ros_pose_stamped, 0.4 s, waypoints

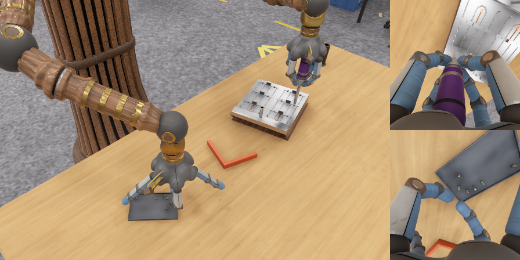R 777 -279 795, 0 -1 -100, -85 53 0, 13, tips 0 -16 163, 146 0 157, 0 16 163, -144 0 160. L 781 332 934, 5 0 -100, -15 -99 -1, 19, tips 0 20 177, 21 0 177, 0 -18 176, -17 1 177. Base. Camera 1260 -659 1630, -53 51 -68, 69 72 0
right_pose: {position: {x: 0.7774, y: -0.2793, z: 0.7946}, orientation: {x: 0.487, y: -0.874, z: 0.001, w: 0.003}}
right_gripper: {position: 0.0127}
right_thumb: {thumb_x: 0.0000, thumb_y: -0.0163, thumb_z: 0.1627}
right_index: {index_x: 0.1463, index_y: -0.0003, index_z: 0.1573}
right_middle: {middle_x: 0.0001, middle_y: 0.0160, middle_z: 0.1626}
right_ring: {ring_x: -0.1438, ring_y: 0.0000, ring_z: 0.1596}
left_pose: {position: {x: 0.7807, y: 0.3321, z: 0.9341}, orientation: {x: -0.997, y: 0.074, z: -0.023, w: 0.004}}
left_gripper: {position: 0.0190}
left_thumb: {thumb_x: 0.0000, thumb_y: 0.0202, thumb_z: 0.1768}
left_index: {index_x: 0.0210, index_y: 0.0002, index_z: 0.1773}
left_middle: {middle_x: 0.0002, middle_y: -0.0185, middle_z: 0.1765}
left_ring: {ring_x: -0.0169, ring_y: 0.0005, ring_z: 0.1775}
base: {forward: 0.0000, left: 0.0000, turn_left: 0.000}

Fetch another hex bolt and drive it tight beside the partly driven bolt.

right_pose: {position: {x: 0.7773, y: -0.2791, z: 0.7948}, orientation: {x: 0.487, y: -0.874, z: 0.001, w: 0.003}}
right_gripper: {position: 0.0123}
right_thumb: {thumb_x: 0.0000, thumb_y: -0.0164, thumb_z: 0.1628}
right_index: {index_x: 0.1467, index_y: -0.0003, index_z: 0.1570}
right_middle: {middle_x: 0.0001, middle_y: 0.0152, middle_z: 0.1627}
right_ring: {ring_x: -0.1469, ring_y: 0.0000, ring_z: 0.1566}
left_pose: {position: {x: 0.7802, y: 0.3316, z: 0.9288}, orientation: {x: -0.997, y: 0.074, z: -0.024, w: 0.004}}
left_gripper: {position: 0.0046}
left_thumb: {thumb_x: 0.0030, thumb_y: 0.0031, thumb_z: 0.1667}
left_index: {index_x: -0.0100, index_y: 0.0022, index_z: 0.1563}
left_middle: {middle_x: 0.0024, middle_y: 0.0064, middle_z: 0.1596}
left_ring: {ring_x: 0.0031, ring_y: -0.0007, ring_z: 0.1655}
base: {forward: 0.0001, left: 0.0000, turn_left: 0.000}
